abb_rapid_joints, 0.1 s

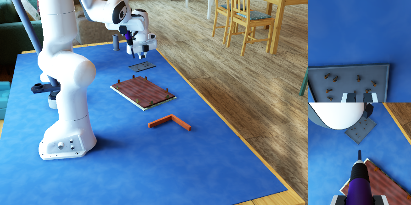R joints 32 1 24 136 6 16 -9, 390 124 284, 23 40 -88, 87 -50 0, 32. L joints -4 19 4 143 -3 18 108, 524 355 57, -1 -1 -100, 96 27 -1, 9. Camera 60 -1442 758, 25 84 -49, 96 -29 -2
T_ROB_R: MoveAbsJ [31.8,0.9,24.1,135.7,5.6,15.8,-9.4], vmax, fine, tool0;
T_ROB_R: g_MoveTo 31.7;
T_ROB_L: MoveAbsJ [-4.5,19.2,4.3,143.1,-2.7,18.4,107.9], vmax, fine, tool0;
T_ROB_L: g_MoveTo 9.3;

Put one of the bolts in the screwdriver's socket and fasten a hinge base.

T_ROB_R: MoveAbsJ [31.8,0.8,24.1,135.7,5.8,15.6,-9.5], vmax, fine, tool0;
T_ROB_R: g_MoveTo 0.4;
T_ROB_L: MoveAbsJ [-1.7,21.6,1.4,143.1,-2.3,15.5,111.3], vmax, fine, tool0;
T_ROB_L: g_MoveTo 9.7;
